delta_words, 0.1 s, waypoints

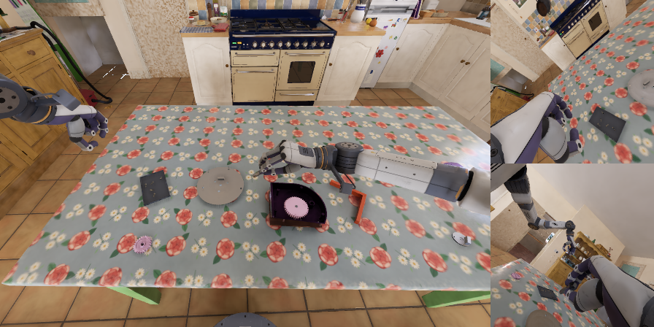R 58 406 355, -77 64 4, -64 -77 0, 3, tips 16 40 123, 23 57 125, 6 58 124, -10 43 56, -22 42 51. L -388 328 385, -1 100 0, -2 0 -100, 11, tips 17 -29 106, 18 -65 108, 6 -43 74, -10 -40 66, -21 -39 59. Base. Camera 1379, 0 73 69, 100 0 0

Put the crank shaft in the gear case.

R right 74 down 49 near 15 tipaway 8 ccw 15 tipright 23 close 3t500510497i499496498m500494497r500500500l501499500 L right 1 open 1t501501500i500500500m500500500r500500499l500500500 B500501500
